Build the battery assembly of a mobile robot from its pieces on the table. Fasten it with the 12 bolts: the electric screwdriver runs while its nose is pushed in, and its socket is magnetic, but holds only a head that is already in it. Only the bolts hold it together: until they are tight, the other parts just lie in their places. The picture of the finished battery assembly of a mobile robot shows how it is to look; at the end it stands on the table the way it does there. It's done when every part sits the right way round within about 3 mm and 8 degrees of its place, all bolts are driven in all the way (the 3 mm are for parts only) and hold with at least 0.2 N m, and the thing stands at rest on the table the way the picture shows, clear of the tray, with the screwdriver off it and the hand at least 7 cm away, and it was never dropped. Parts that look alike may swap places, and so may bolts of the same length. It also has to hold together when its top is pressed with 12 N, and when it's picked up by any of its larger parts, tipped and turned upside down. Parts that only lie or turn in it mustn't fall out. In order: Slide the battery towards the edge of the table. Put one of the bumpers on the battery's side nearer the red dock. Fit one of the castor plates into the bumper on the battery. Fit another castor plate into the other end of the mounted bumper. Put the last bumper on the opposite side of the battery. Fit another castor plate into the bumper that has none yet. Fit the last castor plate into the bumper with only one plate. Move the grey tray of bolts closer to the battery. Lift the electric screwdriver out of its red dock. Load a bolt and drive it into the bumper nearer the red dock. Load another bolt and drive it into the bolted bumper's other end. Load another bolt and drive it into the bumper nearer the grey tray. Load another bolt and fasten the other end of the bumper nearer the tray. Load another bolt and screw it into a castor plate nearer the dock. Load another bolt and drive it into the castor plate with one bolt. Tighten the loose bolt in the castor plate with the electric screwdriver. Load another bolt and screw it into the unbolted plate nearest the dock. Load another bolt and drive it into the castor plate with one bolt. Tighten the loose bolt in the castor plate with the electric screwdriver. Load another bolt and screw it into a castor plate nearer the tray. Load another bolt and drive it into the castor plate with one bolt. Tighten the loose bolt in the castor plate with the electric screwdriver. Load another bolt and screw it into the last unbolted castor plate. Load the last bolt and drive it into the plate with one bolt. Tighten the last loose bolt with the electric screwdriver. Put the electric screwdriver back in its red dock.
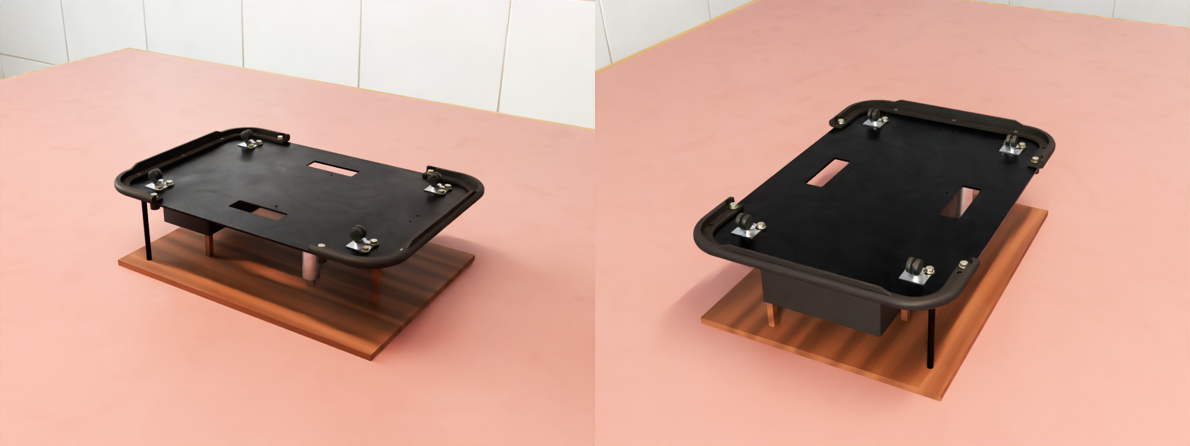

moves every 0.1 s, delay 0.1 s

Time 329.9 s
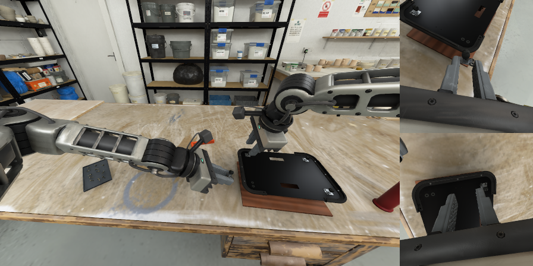C534 R547572333487592536488462592030e609509267 L529584314580557516519501402020e414538305 E514534

R496497495503482502500
R496498495503481502500e509505494
R496498495502481502500
R496497495502482501500
R496497495502482502500
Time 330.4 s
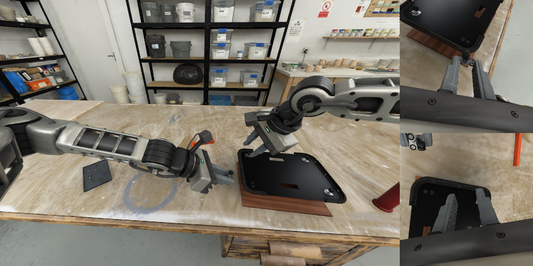C534 R545571330473590534461458582030e614513264 L529584314580557516519501402020e414538305 E514534

R496497495502481502500
R497497495503481502500
R497497494503481502500
R496497494502482502500
R496498494502482501500
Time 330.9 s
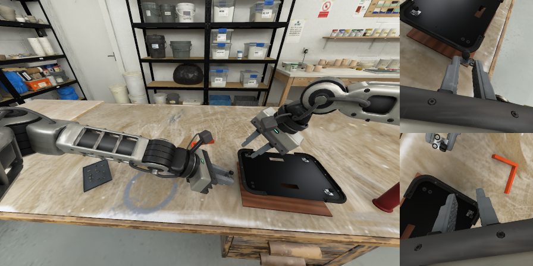C534 R543569327459587526437452561030e617518262 L529584314580557516519501402020e414538305 E514534

R497498494502481502500
R497497494502481502500
R497497494503482502500
R496497493503481502500
R497497493502481502500
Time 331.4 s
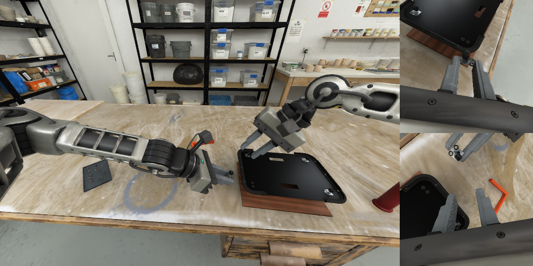C534 R541568324448585512421447531030e618523263 L529584314580557516519501402020e414538305 E514534

R497497493502481501500e497503504
R497497494503482501500
R497497494503482502500
R497499493502481502500
R497500493502481502500
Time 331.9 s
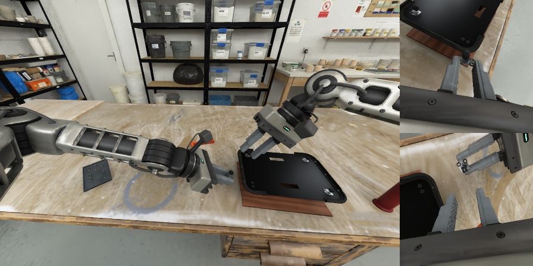C534 R540566320444583498417444502030e616526266 L529584314580557516519501402020e414538305 E514534

R494505494502485501500 L500500500
R489514494501491501500
R486519495500495500500
R486520496500498500500
R490514498
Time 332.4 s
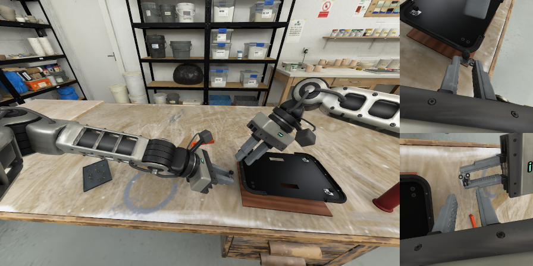C534 R535572317444582488420443484030e613530269 L529584314580557516519501402020e414538305 E514534

R496507499e499499501
hold
hold
hold
hold
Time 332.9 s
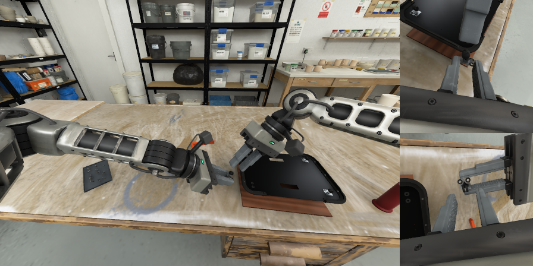C534 R533575317444582489420443484030e613531270 L529585314580557516519501402020e414539305 E514534

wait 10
R499500500500500500489
R498503500
R495507499
R494509499501501500500
R495509499
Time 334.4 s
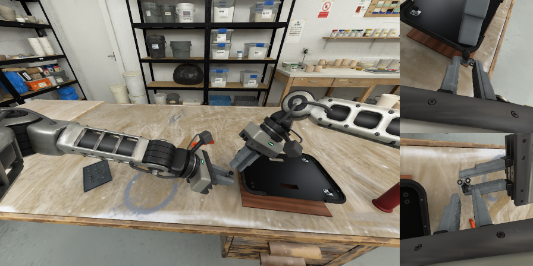C534 R531577317444582489420443484019e612532270 L529585314580557516519501402020e414539305 E514534

R495509499
R494509499
R496506499
hold
hold
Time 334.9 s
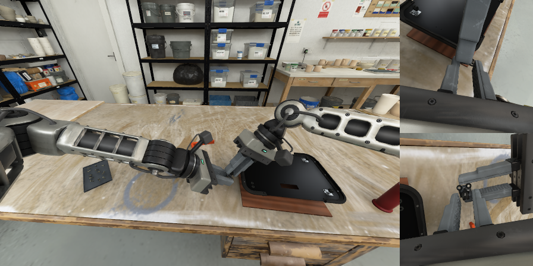C534 R529581316444582490419443484019e611533271 L529585314580557516519501402020e414539305 E514534

R500500500501501500489
hold
R500500500500500500500
hold
hold
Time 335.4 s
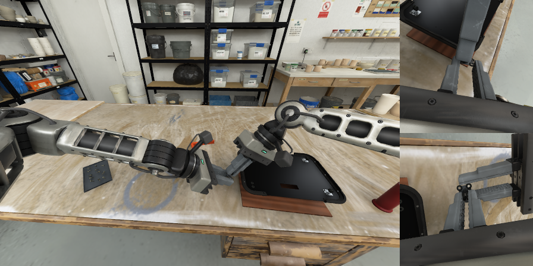C534 R529581316444582491419443485008e612533271 L529585314580557516519500402021e414538305 E514534

R500500500500500500497
hold
hold
hold
hold
hold
L500500500500500500515
L500500500500500500514
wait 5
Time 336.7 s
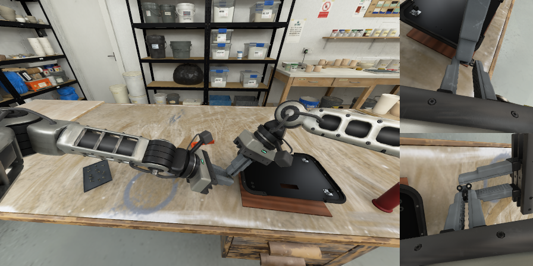C534 R529581316444582491419443485008e612533271 L529585314580557516519500402034e414538305 E514534

hold
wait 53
R503497500 L496497499500500500540
R509490501499502500500 L485491497500500500540
R512487502499505499500 L473487496499499501540
R511493503498511496500 L464486496498497502540
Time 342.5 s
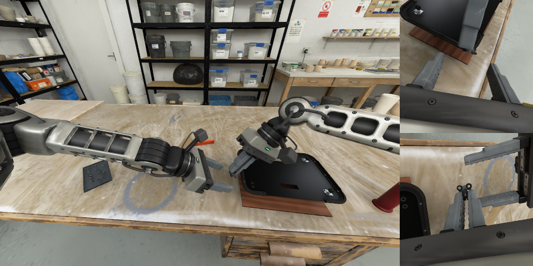C534 R532578317444582492419443488008e613532269 L522581313580558516520500402076e408535301 E514534

R509501503497515495500 L462490499496495505534
R507504503497517495500 L465499504493491508500
R508505502497517495500 L469507507492489510500
R508505502497517495500e503488495 L471510509492488511500
R508505502497517494500 L471510509491488511500
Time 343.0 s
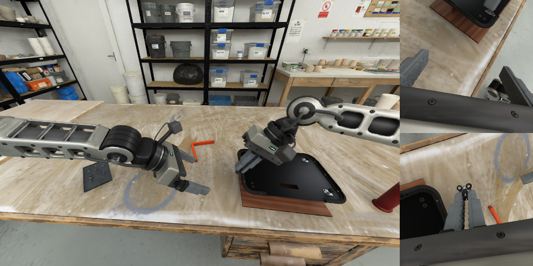C534 R537579318451587503414451517008e616527266 L504581315567571521537493407110e397531290 E514534

R508505502497517494500 L471509509491488511500
R508505502497517495500 L472509509492488511500e497493495
R509505501497517495500 L472509509492488511500
R509505501497517495500 L471509509491488511500
R508504501497517494500 L470509508491487511500
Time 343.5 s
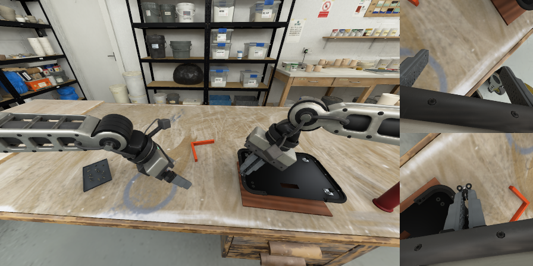C534 R541582319463592512420462547008e616521265 L488586320547586521559488420110e394529287 E514534

R508505501497517494500 L471509508492488511500
R509504501497517495500 L471509507492488511500
R509505501497517495500 L471508507491488511500
R508505501497517494500e493489503 L471508507491488511500
R508504500497517494500 L470508507492488511500e502496502
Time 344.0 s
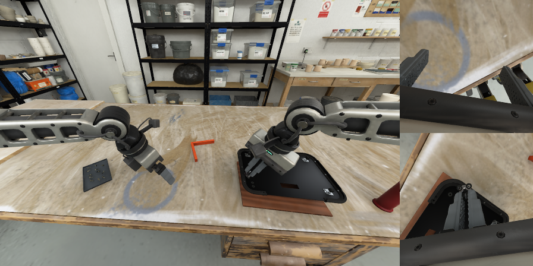C534 R546584319480597517439474575008e613516266 L470591324521597513579491440110e394528286 E514534

R508504500497517495500 L470508507492488511500
R509505500497517495500 L471507507492487510500
R509505500496517495500 L469509508492486509500
R508503500496517496500 L467509509493485508500
R508503500496517497500 L465509509495484506500
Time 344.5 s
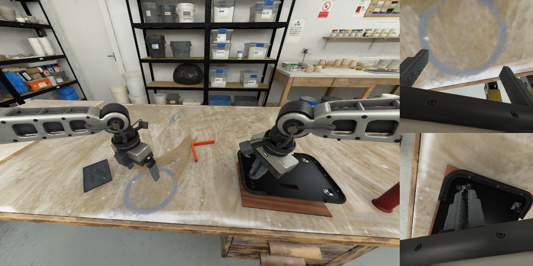C534 R551588319493599514465484592008e610514268 L453596329503600502593498464110e394529286 E514534

R508503499495517498500 L464509510497483504500
R508503499495517499500 L464509511498483502500
R508502499495517499500 L464509511499482501500
R508502499494517499500 L465510511500482501500
R507503499494517499500 L464510512500482501500
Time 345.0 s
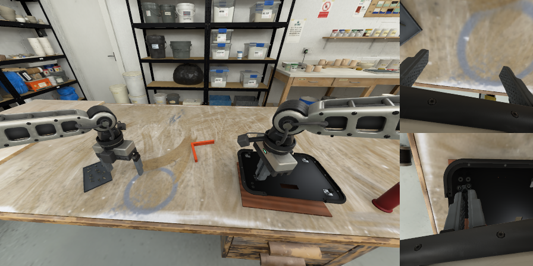C534 R555589319499600505496495600008e608514270 L433601335500600499600500497110e389532280 E514534

R507506499495516499500 L464509512500482500500
R506510499496513500500 L464509512501482500500
R504516499497507500500 L464510511501482501500
R501517500 L464510511500482501500
R500510500 L464510511500482500500
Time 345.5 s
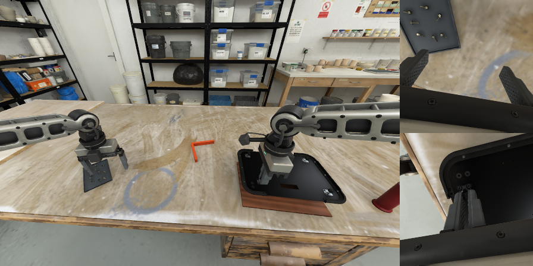C534 R557596318500600499512501599008e607517272 L413607341500600499595500531110e387534276 E514534

L464510511501482500500
L464510511500482500500
L467509511500483500500
L473507509500487501500
L480505506500491501500
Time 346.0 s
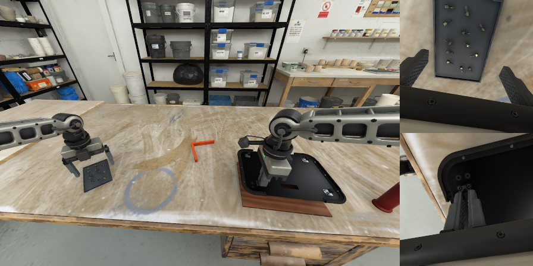C534 R558596318500600500511500599008e607517272 L397611346500600499583500556110e388535278 E514534

hold
L498501501501499500500
hold
hold
hold
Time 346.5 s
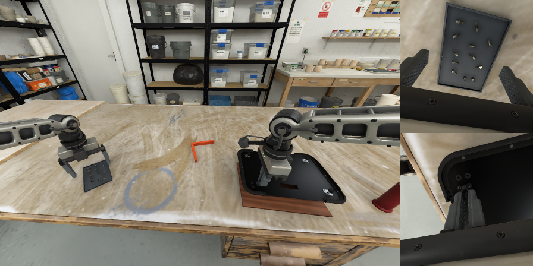C534 R558596318500600500511500599008e607517272 L394612347500600500580500560110e388535278 E514534

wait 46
R498501501
R494504502501501499500
R490507502
R493507501
R498505501
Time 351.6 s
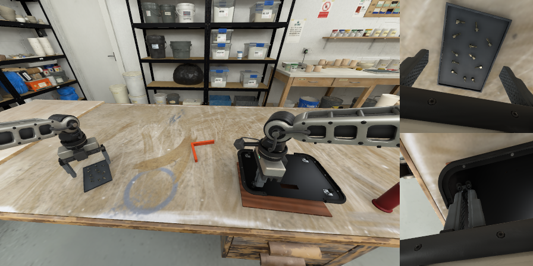C534 R555598319501600500512500599008e605518274 L394612347500600500580500560110e388535278 E514534

R500503500
hold
hold
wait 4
R500501500500500500512
hold
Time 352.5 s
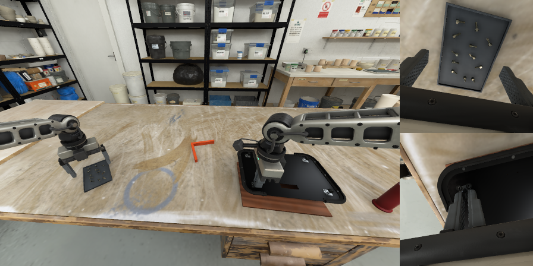C534 R555599319501600501512499599020e605518274 L394612347500600500580500560110e388535278 E514534

hold
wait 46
L501506501
L502514502
L502516501
L501512500
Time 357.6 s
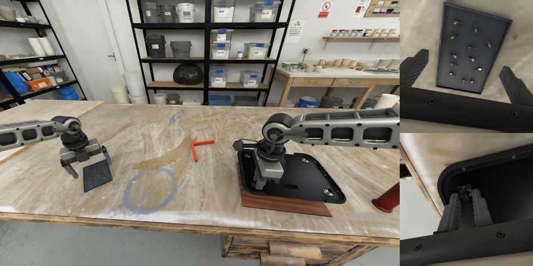C534 R555599319501600501512499599020e605518274 L395616347500600500580500560110e389536280 E514534

L501509501
L500508501
L500505500
hold
hold
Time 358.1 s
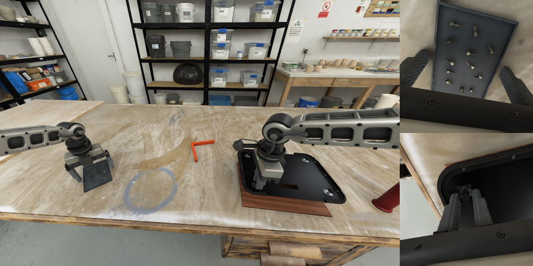C534 R555599319501600501512499599020e605518274 L395620347500600500580500559110e390537281 E514534

L499500500500500500478
hold
L500500500
hold
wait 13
R500493500 L501496500
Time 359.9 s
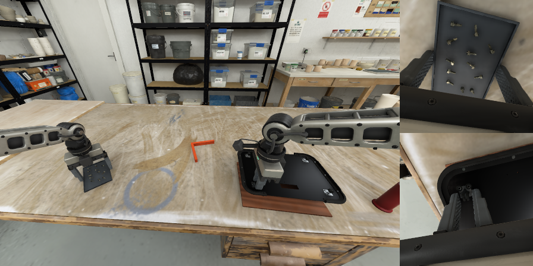C534 R555599319501600501512499599020e605518274 L395620347500600500580500560096e390537281 E514534

R500480500 L502489500
R504469498500503500500 L508485499500504500500
R511463493500508500500 L520486498500511500500
R517464489500512500500 L530489495500516500500
R522468486500516500500 L534492495500518500500
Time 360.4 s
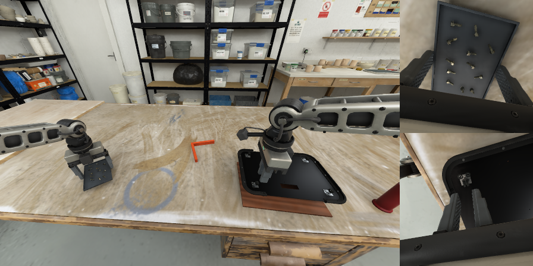C534 R558585317501600501520499598020e609511268 L401616346500600500586500550096e389536279 E514534

R526474484499518500500e517485475 L535495494500518500500
R528478484499518500500 L536497494500518499500
R531481485500518500500 L536497494500518499500
R533485485500518500500 L536497493500519500500
R535489485500518500500 L536497493500519500500
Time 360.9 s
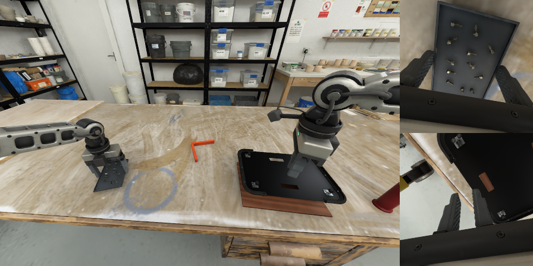C534 R573572309501600500551499586020e620506253 L420615343500600500598500517096e391536282 E514534

R536492485500518500500 L535497494500519500500e508497513
R537492485500518500500 L535497494500518500500
R538493485499518500500 L535497494500518500500
R538494485499518500500 L535498493500519500500
R538493486500518500500 L536497494500519500500
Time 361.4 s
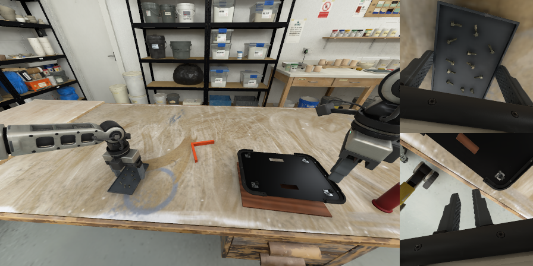C534 R593568301500600500578500563020e629510237 L439616340499600500598501481096e396536289 E514534

R538493486500518500500e509506473 L536496494500518500500
R538493486500518500500 L535496494500518499500e516497517
R537493486500518500500 L534497494500519499500
R537493486500518500500 L535497494500519500500
R538494486500518499500 L535498494500518500500
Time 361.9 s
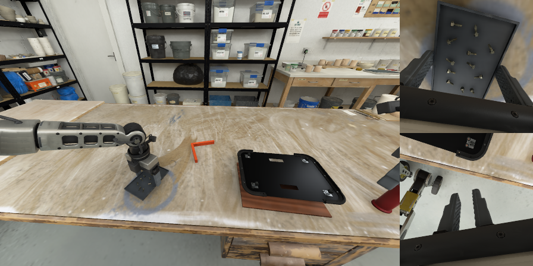C534 R613564294499600500594501533020e633515223 L459616336500600500585500448096e405536298 E514534

R538493485500517499500 L533497494500517500500
R534494486500516500500 L525500495500513500500
R527495489500513500500 L515506497500508500500
R518497494499509499500 L506509499
R508498497 L501507499e504501503
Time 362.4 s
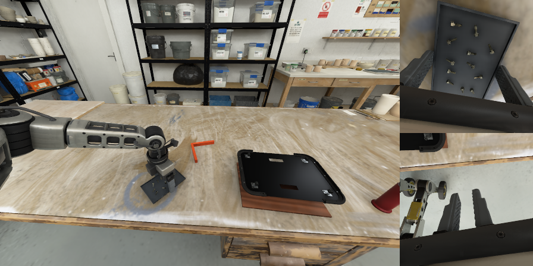C534 R631561287499600501600501505020e635520216 L472619334500600500570500429096e412538304 E514534

Re499499500 L499502500
L500498500
hold
hold
R500501500
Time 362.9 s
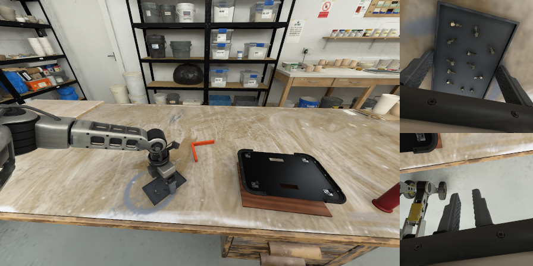C534 R632560287500600500600500503020e634519216 L472620334500600500570500429096e413537305 E514534

L500501500500501500514
hold
L499501499
hold
hold
hold
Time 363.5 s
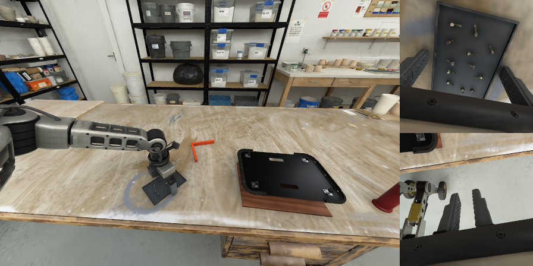C534 R632560287500600500600500503020e634519216 L472620334500600500570500428110e413537305 E514534

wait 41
L500496500
L500485500
L500474500
L500467499
L500463499
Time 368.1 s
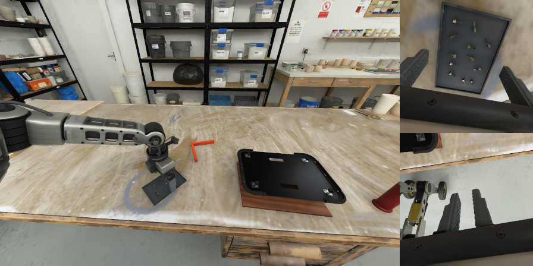C534 R632560287500600500600500503020e634519216 L472610334500600500570500428110e410533303 E514534

L500461500
L499464500500499501460
L500472500500500501460
L500481500499500500460
L500491500499500500460
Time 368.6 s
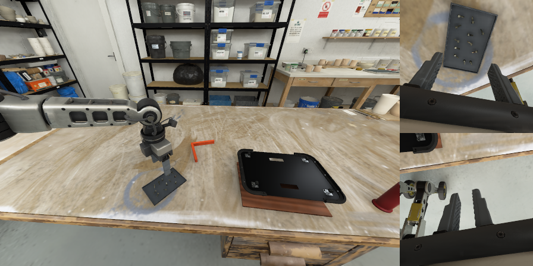C534 R632560287500600500600500503020e634519216 L472593334500600500570500429062e409527301 E514534

L499497500500500500468
L500500500
hold
hold
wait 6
B500500503
